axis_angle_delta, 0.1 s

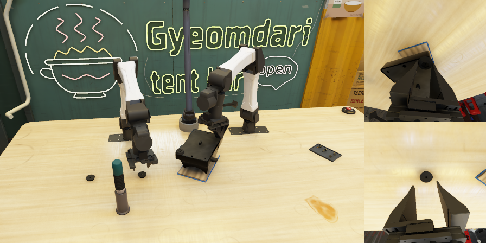R 357 -241 48, 11 2 -99, -21 98 0, 52. L 262 92 119, 6 -8 -99, 87 49 1, 33. Camera 1266 -185 761, -86 10 -49, 12 99 1

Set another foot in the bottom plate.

right position: 0.0 0.0 -0.2; rotation: -0.20 0.98 -0.07 0.4
left position: 0.2 0.1 0.0; rotation: 0.52 -0.85 0.07 0.5; gripper: 4.7
